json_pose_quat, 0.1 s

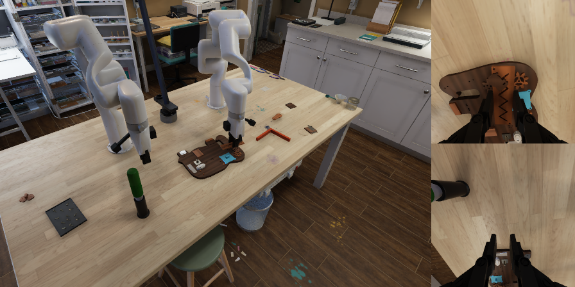R 385 -347 167, 0 1 -100, -98 18 0, 22. L 465 75 79, -1 0 -100, 96 -29 -1, 31. Camera 1099 -631 826, -57 53 -63, 66 75 2
{"right": {"position": [0.385, -0.347, 0.167], "rotation": [0.001, -0.640, 0.768, 0.004], "gripper": 0.022}, "left": {"position": [0.465, 0.075, 0.079], "rotation": [0.004, -0.803, -0.596, 0.005], "gripper": 0.031}}

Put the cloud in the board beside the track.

{"right": {"position": [0.377, -0.402, 0.169], "rotation": [0.001, -0.525, 0.851, 0.002]}, "left": {"position": [0.473, 0.018, 0.082], "rotation": [0.002, -0.783, -0.622, 0.003], "gripper": 0.020}}
